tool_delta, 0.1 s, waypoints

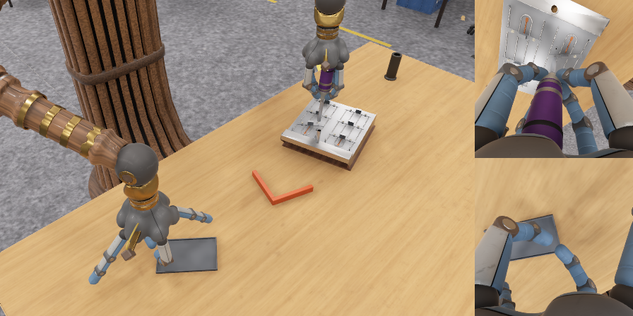R -190 813 560, -1 100 0, -58 0 82, 13, tips 0 -16 163, 146 0 158, 0 16 163, -146 0 157. L 258 686 1042, 6 100 -4, -82 2 -57, 16, tips 0 18 176, 22 -3 178, -4 -17 176, -15 2 177. Base. Camera 1630, 0 68 74, 100 0 0

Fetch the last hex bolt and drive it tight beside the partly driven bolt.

R500501500500500501499t500500500i499500501m500500500r500500500 L501501502499500500485t502484490i466504476m509523485r517498490 B500500500
